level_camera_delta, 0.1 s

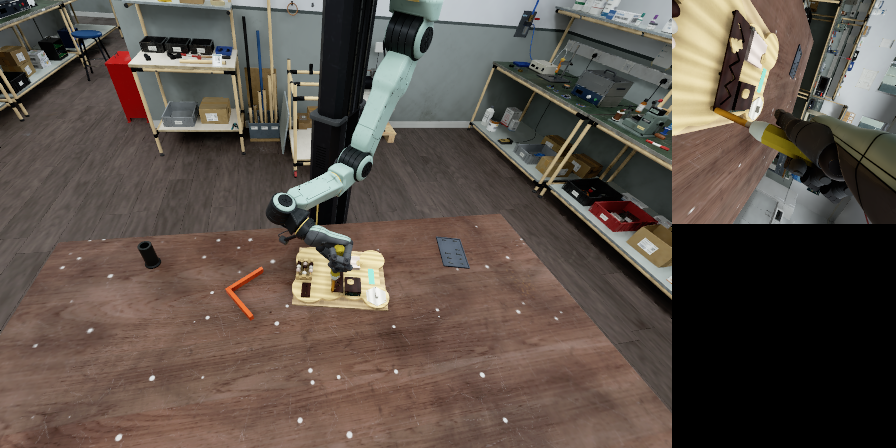R 81 671 495, 33 41 -85, 91 9 39, 0, tips 80 115 95, 28 41 85, 6 39 69, -16 37 60. Base. Camera 1592, 6 68 73, 100 -9 0

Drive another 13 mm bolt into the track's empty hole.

R501504500498500500500t499499501i500500497m500504499r500505499 B500500500
